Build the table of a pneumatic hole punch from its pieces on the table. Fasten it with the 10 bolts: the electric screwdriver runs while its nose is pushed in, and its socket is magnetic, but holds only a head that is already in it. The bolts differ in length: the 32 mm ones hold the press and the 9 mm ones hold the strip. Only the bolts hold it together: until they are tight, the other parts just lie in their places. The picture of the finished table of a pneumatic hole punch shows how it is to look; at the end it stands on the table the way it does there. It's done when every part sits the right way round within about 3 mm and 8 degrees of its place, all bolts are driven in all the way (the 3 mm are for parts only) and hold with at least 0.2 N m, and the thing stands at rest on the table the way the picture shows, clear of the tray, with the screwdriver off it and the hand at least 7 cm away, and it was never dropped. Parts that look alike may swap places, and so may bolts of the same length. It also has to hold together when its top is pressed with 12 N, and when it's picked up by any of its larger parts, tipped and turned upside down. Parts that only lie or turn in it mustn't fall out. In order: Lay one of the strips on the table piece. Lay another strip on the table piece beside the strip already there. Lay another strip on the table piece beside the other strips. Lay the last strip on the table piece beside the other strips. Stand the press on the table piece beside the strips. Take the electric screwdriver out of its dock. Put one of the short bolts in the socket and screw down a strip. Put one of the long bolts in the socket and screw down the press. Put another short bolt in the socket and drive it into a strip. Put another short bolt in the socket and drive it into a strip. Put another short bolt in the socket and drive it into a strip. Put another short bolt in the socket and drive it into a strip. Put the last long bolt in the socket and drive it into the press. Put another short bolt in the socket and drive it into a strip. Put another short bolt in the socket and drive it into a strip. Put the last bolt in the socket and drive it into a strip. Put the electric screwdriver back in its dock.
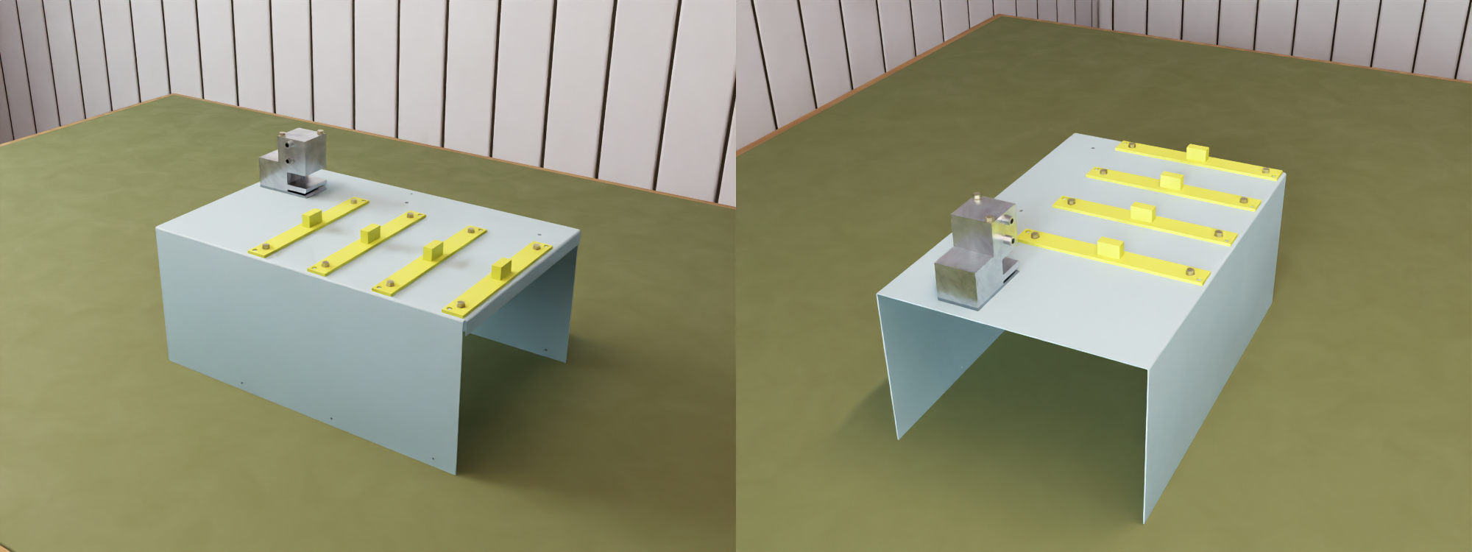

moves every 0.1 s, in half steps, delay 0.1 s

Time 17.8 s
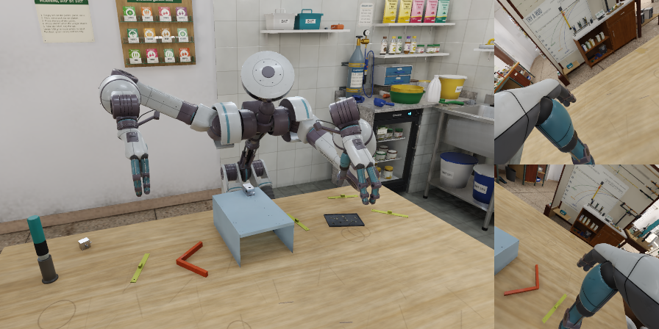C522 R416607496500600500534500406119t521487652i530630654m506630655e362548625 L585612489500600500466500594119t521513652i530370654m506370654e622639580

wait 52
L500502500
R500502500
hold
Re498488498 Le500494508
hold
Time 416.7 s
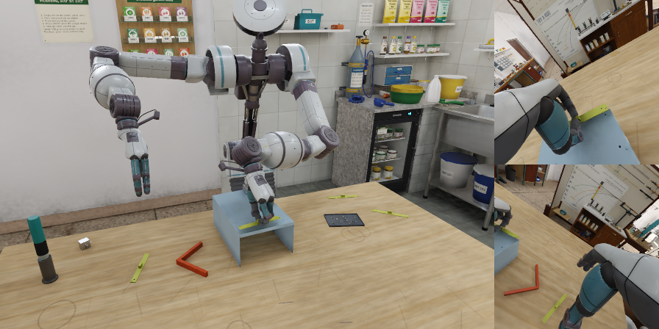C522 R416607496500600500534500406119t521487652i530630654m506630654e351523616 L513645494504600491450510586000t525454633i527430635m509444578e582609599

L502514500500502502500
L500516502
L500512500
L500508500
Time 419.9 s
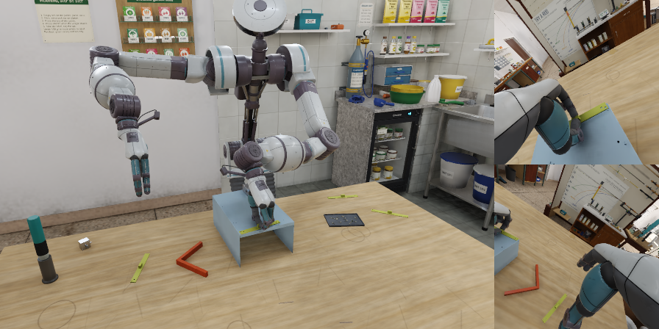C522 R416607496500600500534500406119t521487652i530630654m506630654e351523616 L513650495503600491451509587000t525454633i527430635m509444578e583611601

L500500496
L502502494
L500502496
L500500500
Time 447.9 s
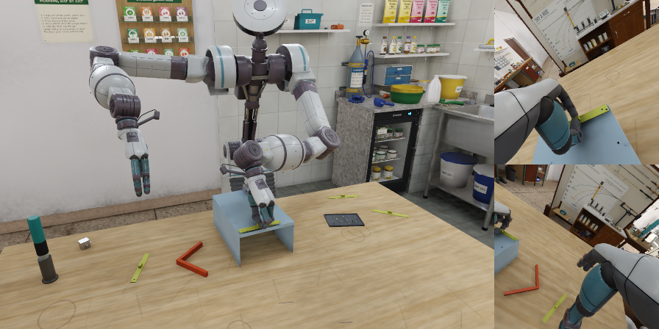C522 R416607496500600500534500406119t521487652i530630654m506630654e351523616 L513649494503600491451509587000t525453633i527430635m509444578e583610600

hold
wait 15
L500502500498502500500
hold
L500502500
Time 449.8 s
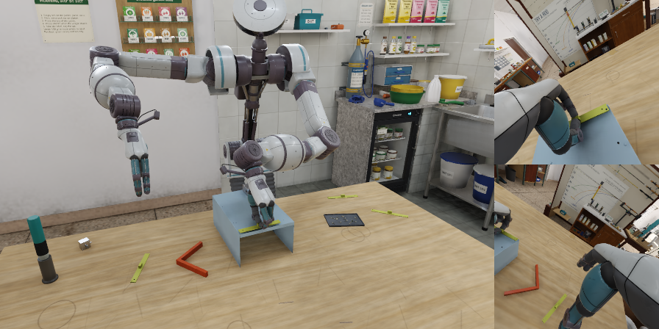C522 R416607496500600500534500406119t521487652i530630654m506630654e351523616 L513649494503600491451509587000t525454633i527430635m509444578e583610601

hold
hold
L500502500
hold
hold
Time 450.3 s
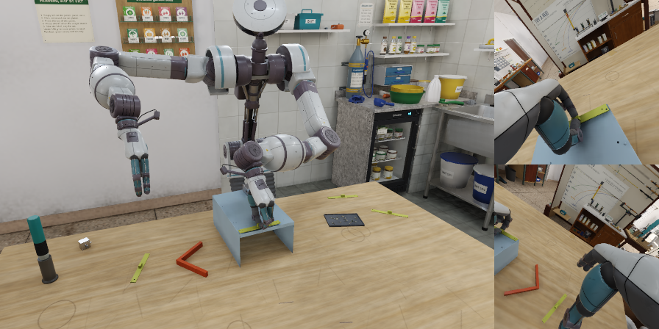C522 R416607496500600500534500406119t521487652i530630654m506630654e351523616 L513649494503600490452510587000t525454633i527430635m509444578e584610601

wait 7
L500502500
hold
hold
hold
hold
hold
hold
Le479530519
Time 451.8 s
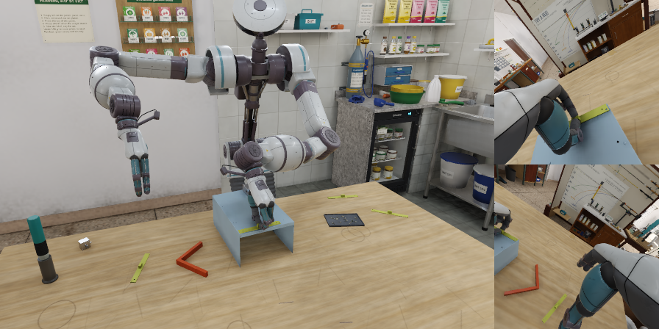C522 R416607496500600500534500406119t521487652i530630654m506630654e351523616 L513649494503600490452510587000t525454633i527430635m509444578e583610601

hold
hold
L502500498t502494497e510488495
L504502498e515482491
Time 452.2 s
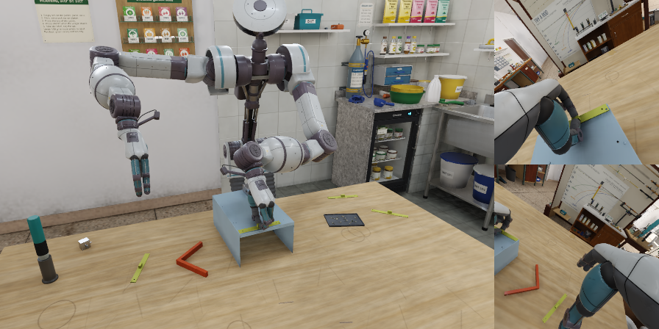C522 R416607496500600500534500406119t521487652i530630654m506630654e351523616 L513649494503600491452510587000t525453633i527430635m509444578e581614603

L504500498e517482489
L500502502
L498500506
hold
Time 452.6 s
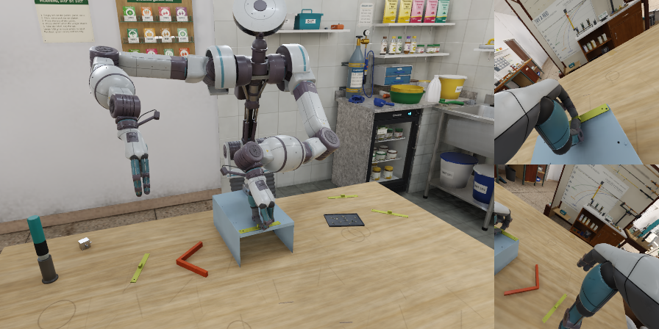C522 R416607496500600500534500406119t521487652i530630654m506630654e351523616 L513650494503599490452510587000t525454633i527430635m509444578e583611601

L500500500
hold
L502500496
hold
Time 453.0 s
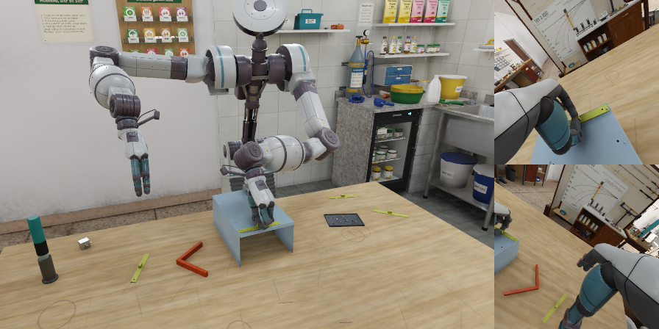C522 R416607496500600500534500406119t521487652i530630654m506630654e351523616 L513650494503599490452510587000t525454633i527430635m509444578e583611601

L500502500
L498502502
L496502504e502496498
hold
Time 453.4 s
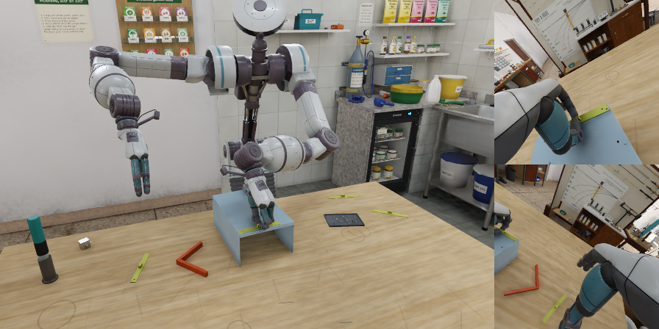C522 R416607496500600500534500406119t521487652i530630654m506630655e351523616 L513650494503599490452510587000t525454633i527430635m509444578e583611601

L498502500
L498502498
L500502496
hold
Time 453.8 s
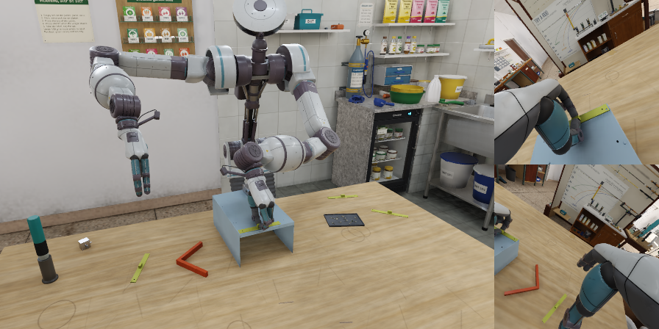C522 R416607496500600500534500406119t521487652i530630654m506630654e351523616 L513650494503600490451510587000t525454633i527430635m509444578e583611601

hold
L498502500
L498502502
hold
L500500502
hold
L500502500
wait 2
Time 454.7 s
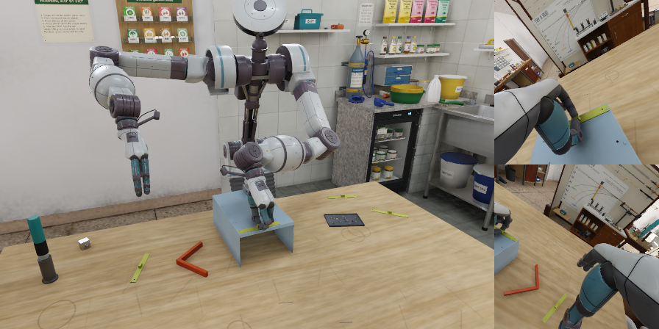C522 R416607496500600500534500406119t521487652i530630654m506630654e351523616 L513650494503600490452510587000t525454633i527430635m509444578e583611601

hold
hold
hold
Lt501493497
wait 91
Lt500494498
hold
hold
hold
hold
hold
hold
hold
hold
hold
hold
hold
hold
hold
hold
hold
hold
hold
hold
hold
hold
hold
hold
hold
hold
hold
hold
hold
hold
hold
hold
hold
hold
hold
hold
hold
hold
hold
hold
hold
hold
hold
hold
hold
hold
hold
hold
hold
hold
hold
hold
hold
hold
hold
hold
hold
hold
hold
hold
hold
hold
Lt501494497
hold
hold
hold
hold
hold
hold
hold
hold
hold
hold
hold
hold
hold
hold
hold
Lt501495498i501506497
Lt500498499i500502499
Lt500501500i500499500
hold
Lt500501500i500499500
Lt500501500i500499500
Lt500502500i500499500
L502500500
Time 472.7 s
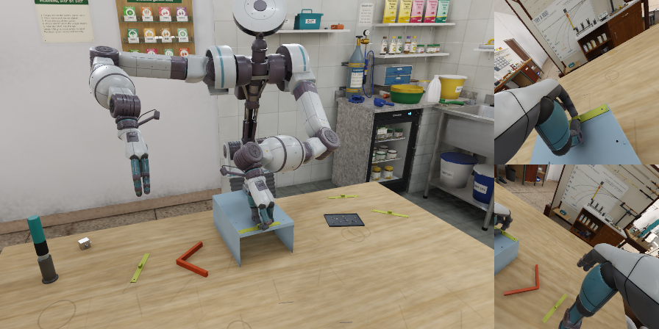C522 R416607496500600500534500406119t521487652i530630654m506630654e351523616 L513650494503600490452510587000t524455632i527429635m509444578e583611601

Lt500502500i499499500
hold
hold
L500498500
L500496500
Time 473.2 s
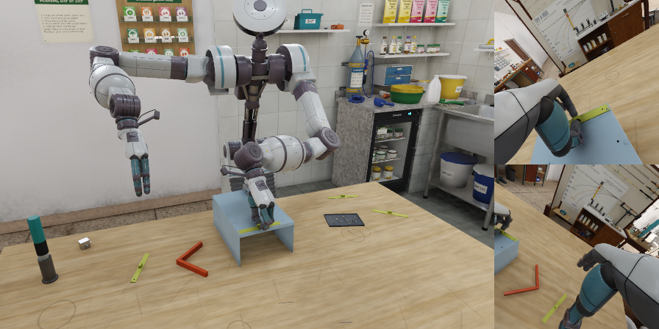C522 R416607496500600500534500406119t521487652i530630654m506630654e351523616 L513650494503600490451510587001t524457632i527427635m509444578e583611601

L500488500t500499500m500501504
L500480500i500499500m500502508
L504468502t500500501m500502509
L510460505500502500500t500501501i500498500m500500508
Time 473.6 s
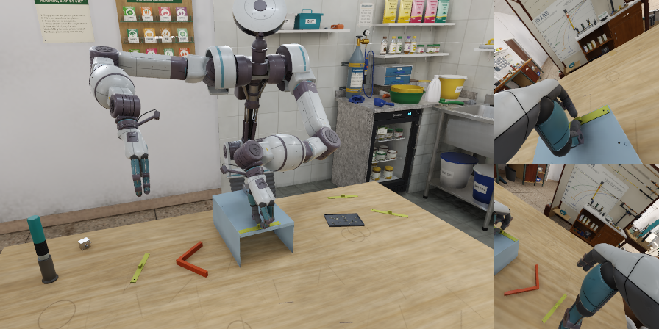C522 R416607496500600500534500406119t521487652i530630654m506630654e351523616 L513648494503599490451510587000t524457632i527427635m509446583e584610601

L521450511500504500500i500499500m500499506
L537446518500506500500m500499504e548484503
L556452529502508500500
L572462538502512500500m500500501
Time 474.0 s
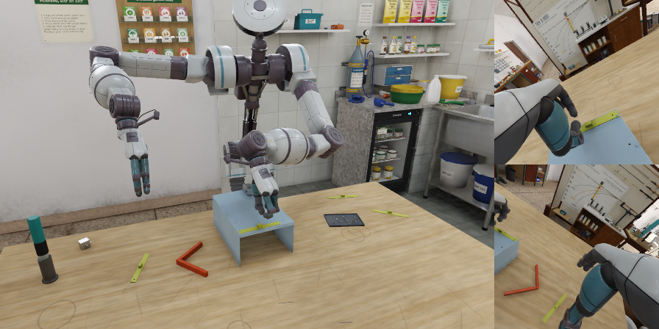C522 R416607496500600500534500406119t521487652i530630654m506630654e351523616 L517638496502599490454510588001t524457633i527426635m509446592e589608601

L581480545502514500500e594502540
L589488548502514500500
L595494552502514500500
L599498554504514500500e604500564
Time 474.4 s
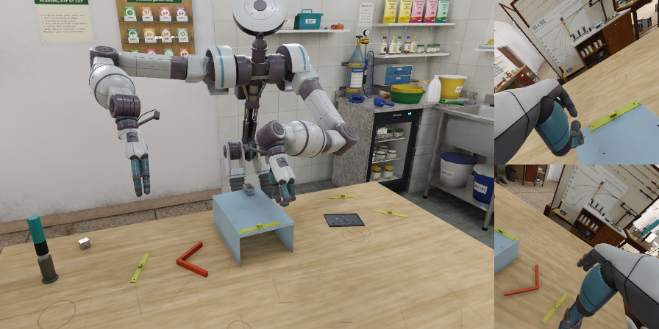C522 R416607496500600500534500406119t521487652i530630654m506630654e351523616 L532633505502599490462510592001t524457633i527426635m509446592e607608608

L601502554502516500500
L603506552502516500500
L603514550504514500500e595490582
L603516546504514500500
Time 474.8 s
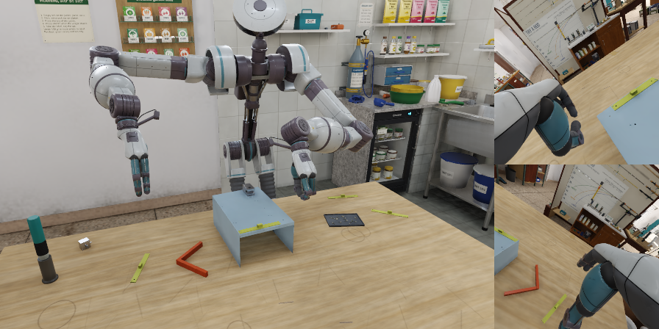C522 R416607496501600500534500406119t521487652i530630654m506630655e351523616 L555633517501600490473510596001t524458633i527426635m509446592e632608626

L601522548502514500500
L597530552502514500500e582482593
L595530552502514500500
L595530550502516500500
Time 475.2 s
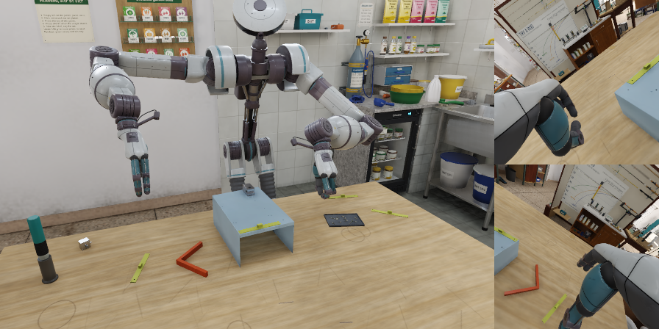C522 R416607496501600500534500406119t521487652i530630654m506630655e350523616 L572637526501600491481509598001t524458633i527426635m509446592e645605640

L597534550502516500500
L597534550502514500500e564464594
L595534550502514500500
L593534550502514502500
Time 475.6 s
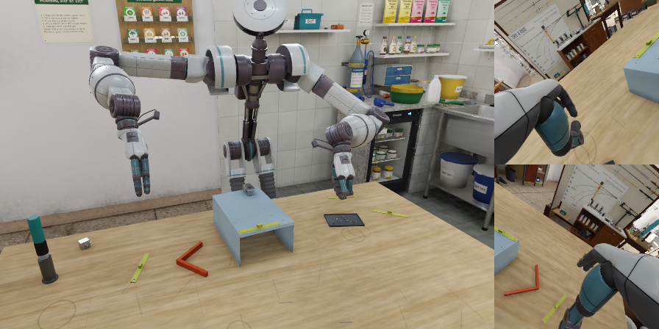C522 R416607496500600500534500406119t521487652i530630654m506630654e351523616 L592643536501600492492508599001t524458633i527426635m509446592e658599659

L593532548502514502500
L597530548502514500500
L597530550502514500500e537446578
L597530552500514500500
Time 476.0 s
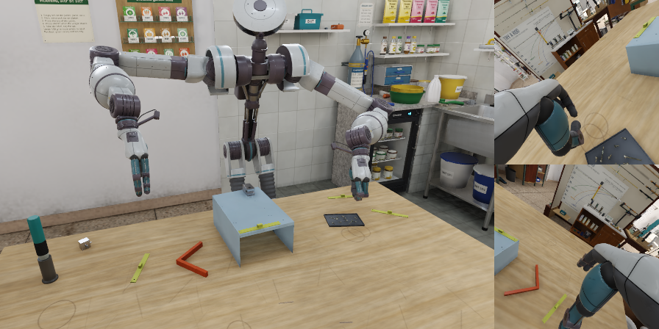C522 R416607496500600500534500406119t521487652i530630654m506630655e351523616 L611650546500600493502507600001t524458633i527426635m509446592e668591676

L599530552500514500500
L597534556502516500500
L597532554502514502500
L597530552502514502500
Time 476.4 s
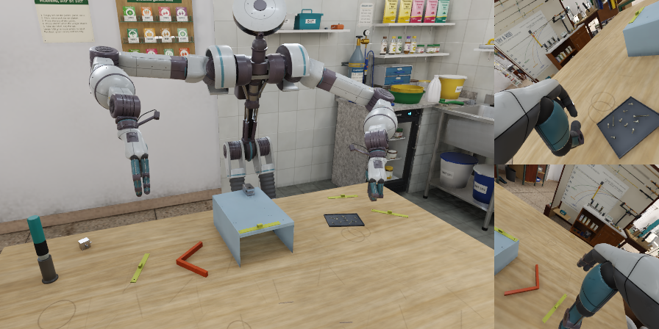C522 R416607496500600500534500406119t521487652i530630654m506630654e350523616 L630656556500600494512506599001t524458633i527426635m509446592e673581691

L595534550502514500500
L591536546502514500500
L582540539502512500500
L572542534502510500500
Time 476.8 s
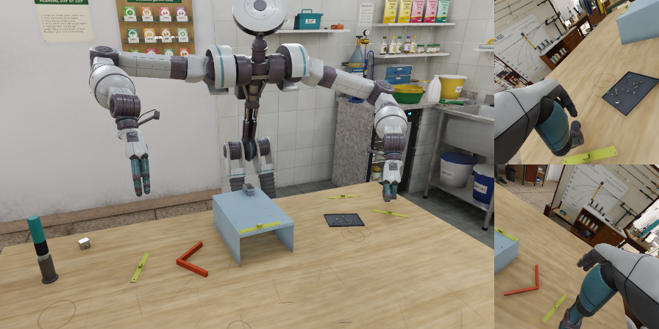C522 R416607496500600500534500406119t521487652i530630654m506630654e350523616 L649663567499600495522505597001t524458633i527426635m509446592e676573700

L553542525500508500500e502496506
L537538518500506500500
L519530509
L508520504
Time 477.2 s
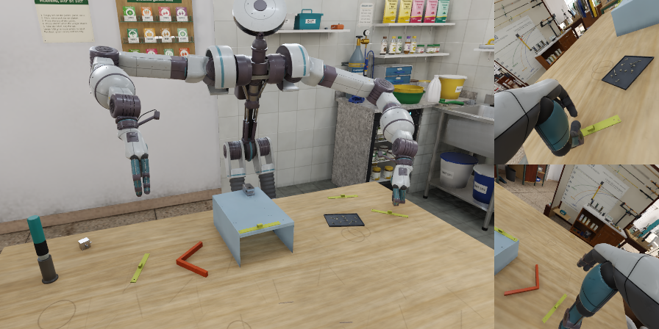C522 R416607496500600500534500406119t521487652i530630654m506630655e351523616 L661671572499600495528505596001t524458633i527426635m509446592e676571702

L502512500
hold
hold
hold
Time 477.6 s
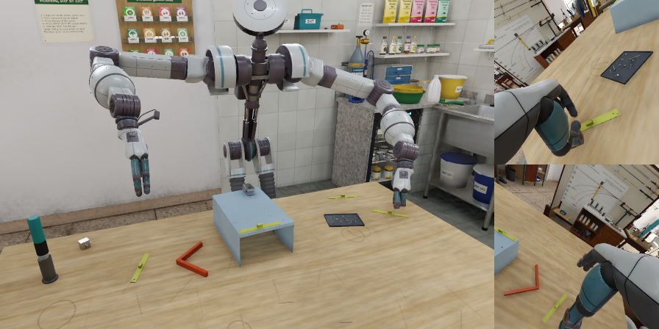C522 R416607496500600500534500406119t521487652i530630654m506630654e351523616 L662674573499600495528505596001t524458633i527426635m509446592e676573702

hold
hold
L498500500
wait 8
L500502502
L498504502
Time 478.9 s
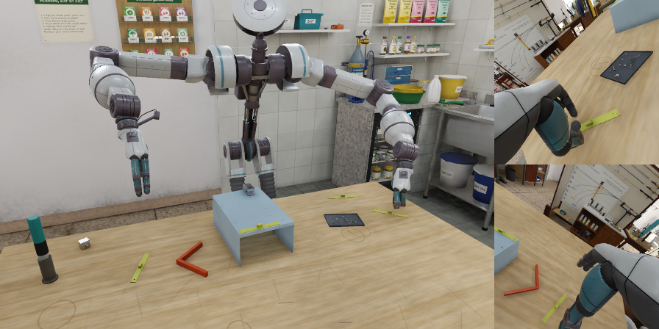C522 R416607496500600500534500406119t521487652i530630654m506630654e351523616 L662674573499600495528505596001t524458633i527426635m509446592e676573702

L496508504
L492514506
L488522507
L486524505
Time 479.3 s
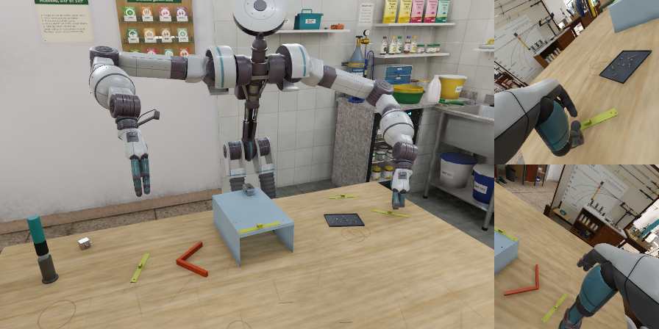C522 R416607496500600500534500406119t521487652i530630654m506630654e351523616 L661676574499600496528505596001t524458633i527426635m509446592e676574702

L486524505
L490522503t500499500
L492520504t500497499i500503499m500500499
L496514500t501494498i501505498m500500496
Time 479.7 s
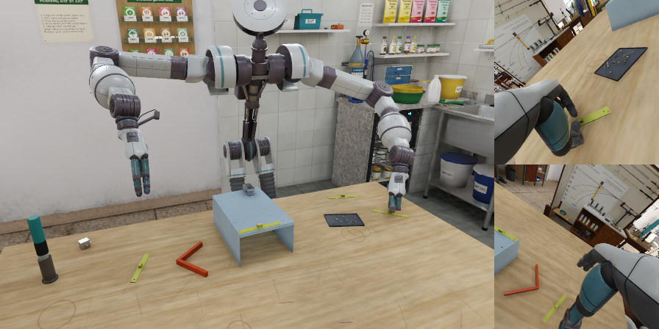C522 R416607496500600500534500406119t521487652i530630654m506630654e351523616 L658681574499600495528505596001t524457633i527426635m509446592e675575701

L500510500t500494497i501506497
L502506500t500502501i500499501m500500502
Lt499503501m500500503
Lt499504502i499497502
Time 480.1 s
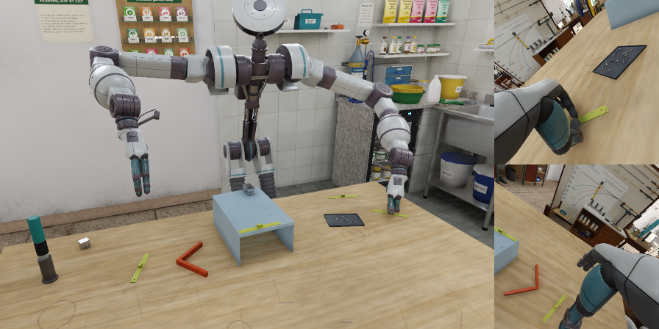C522 R416607496500600500534500406119t521487652i530630654m506630654e351523616 L658682574499600495528505596000t525454632i527429634m509446590e675577701

Lt499502501m500500501
L500500500i500499500
Lt500499500i500501500
Li500501500
hold
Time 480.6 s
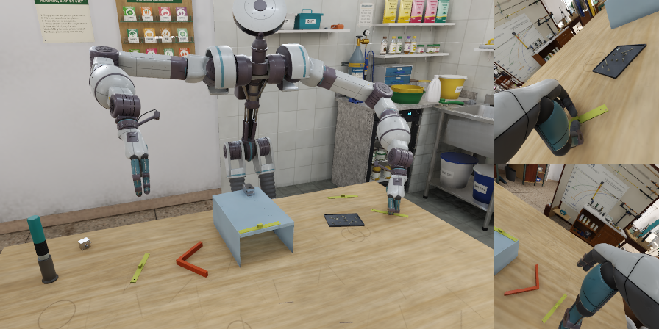C522 R416607496500600500534500406119t521487652i530630654m506630654e351523616 L658683575499600495528505596000t524456634i527427636m509446592e675577701

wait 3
L500502500
hold
L500502500t500498500i500502500
Lt500495500i501505500
Li501505500
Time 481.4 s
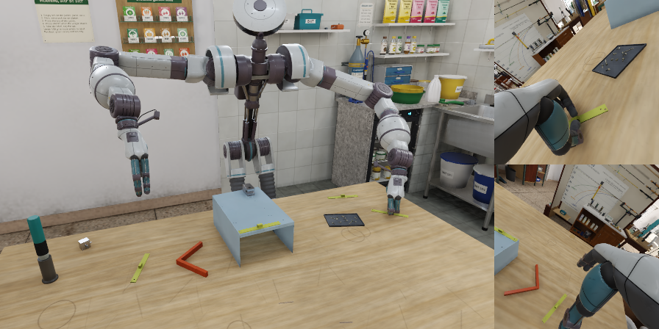C522 R416607496500600500534500406119t521487652i530630654m506630654e351523616 L658683575499600495528505596000t524456633i527428636m509446592e675577701

Lt500499499i500501499
L500502500t501497497i501503497m500500498
Lt501494496i501506496m500501496
Lt501493496i501507496
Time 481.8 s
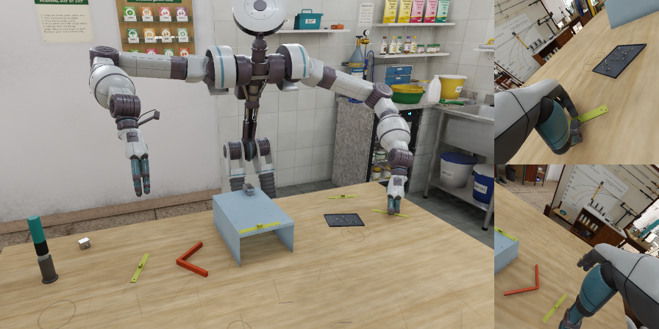C522 R416607496500600500534500406119t521487652i530630654m506630654e350523616 L658683575499600495528505596000t524454633i527430635m509446591e675577701

L500500500m500500496
Lt501494497m500500496
L500502500m500500496
Lm500500496
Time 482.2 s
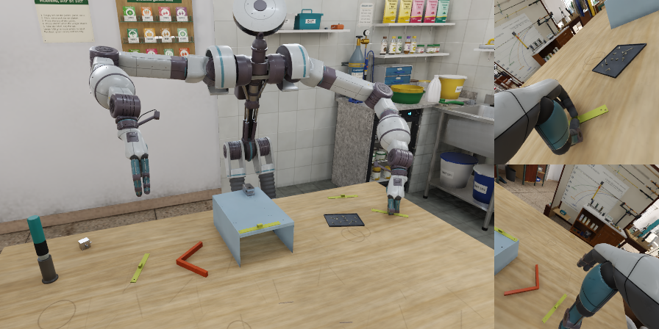C522 R416607496500600500534500406119t521487652i530630654m506630654e351523616 L658683575499600495528505596000t524453632i527430635m509446587e675577701

L500502500m500500496
Lm500500496
Lm500499497
hold
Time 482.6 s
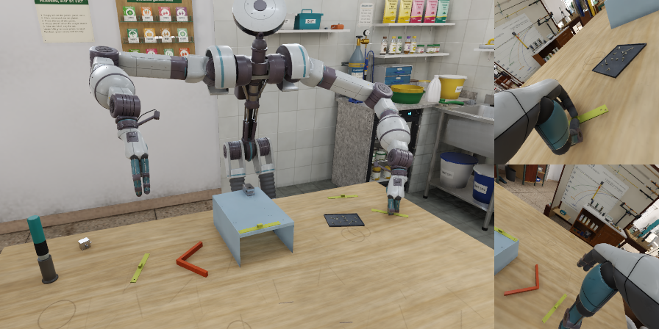C522 R416607496500600500534500406119t521487652i530630654m506630654e351523616 L658684575499600495528505596000t524453632i527430635m509446581e675577701

Lm500498498
hold
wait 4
Le476560529
hold
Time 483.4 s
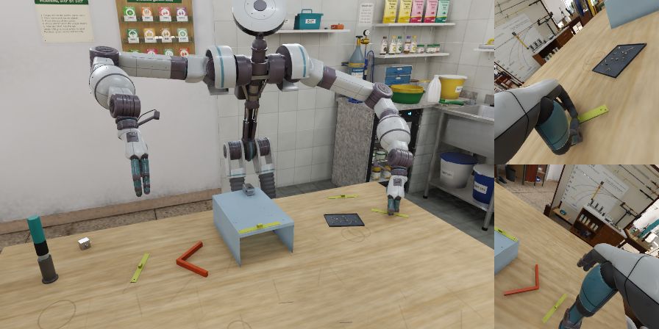C522 R416607496500600500534500406119t521487652i530630654m506630654e350523616 L658684575499600495528505596000t524453632i527430635m509444578e675577701

hold
hold
hold
hold
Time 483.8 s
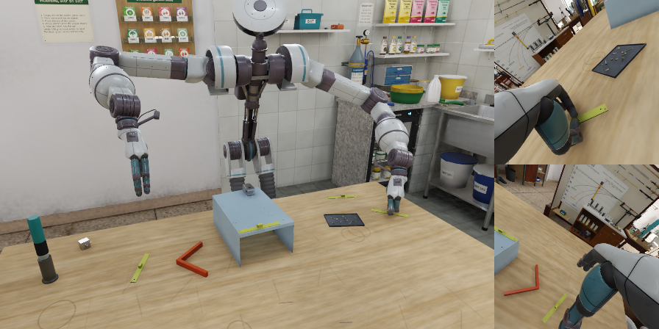C522 R416606496500600500534500406119t521487652i530630654m506630654e351523616 L658684575499600495528505596000t524453632i527430635m509444578e672584705

hold
hold
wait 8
L500500500
L500494500
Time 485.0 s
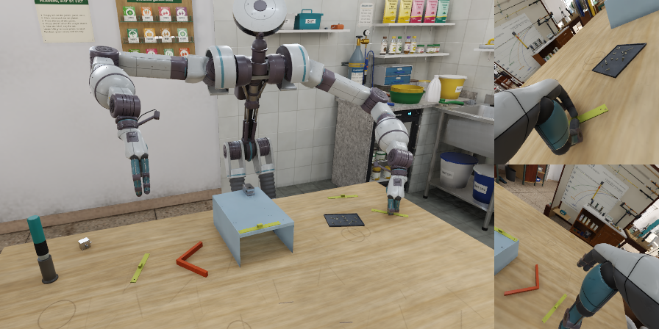C522 R416607496500600500534500406119t521487652i530630654m506630654e351523616 L658684575499600495528505596000t524453632i527430635m509444578e672584705

L500486500
L496472498500498500500
L492460496
L481448491500496500500
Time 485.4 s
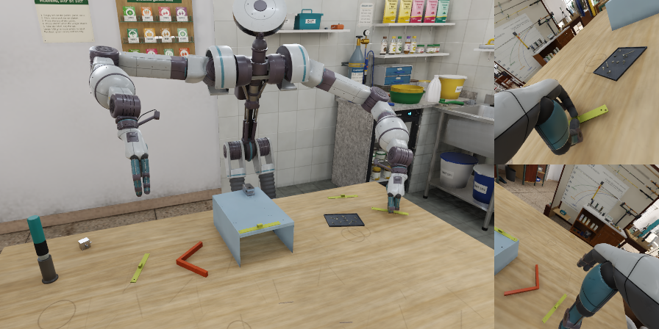C522 R416607496500600500534500406119t521487652i530630654m506630654e351523616 L657680574499600495527505596000t524453632i527430635m509444578e672583705

L467440486500492500500
L449440479500490500500
L436444472500488500500
L424452465500488500500
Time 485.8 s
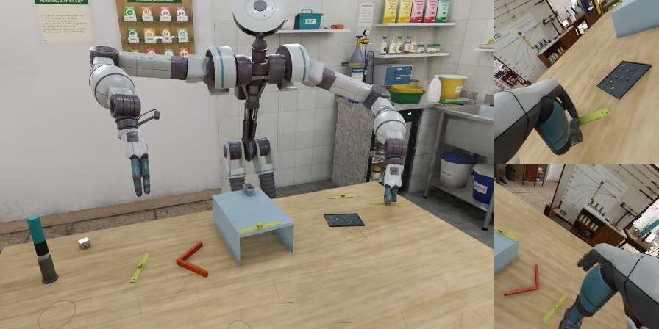C522 R416607496500600500534500406119t521487652i530630654m506630654e351523616 L650668571499600495522505597000t524453632i527430635m509444578e673580706

L414456461500486500500
L408464460498486500500
L404466460498486500500
L404470462498486500500
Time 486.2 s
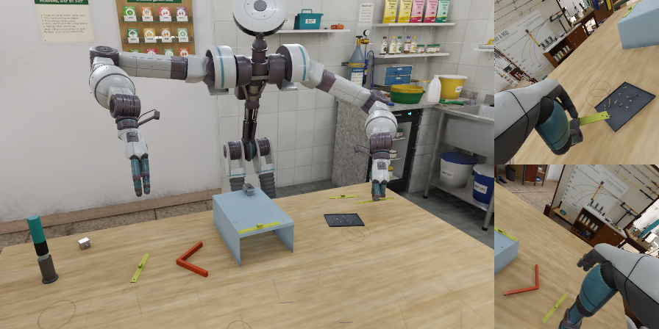C522 R416607496500600500534500406119t521487652i530630654m506630654e351523616 L633660563499600495513506599000t524453633i527430635m509444578e671586701

L404468460500486500500t502493497e471554444
L404470460500486500500
L404466458498486500500
L404472460498486500500
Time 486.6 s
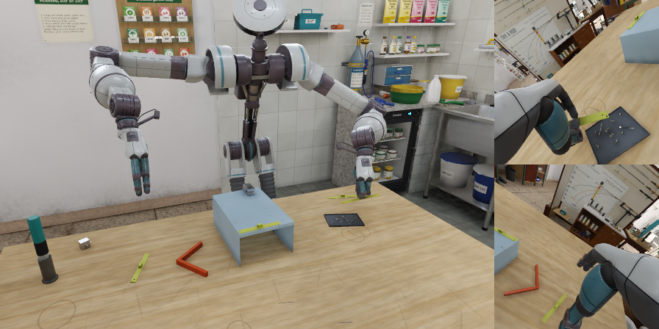C522 R416606496500600500534500406119t521487652i530630654m506630654e350523616 L613653555499600494503506600000t524453633i527430635m509444578e666597690

L408472458498486498500
L406472458500486498500e451552415
L406472456500486500500
L404470456500486500500
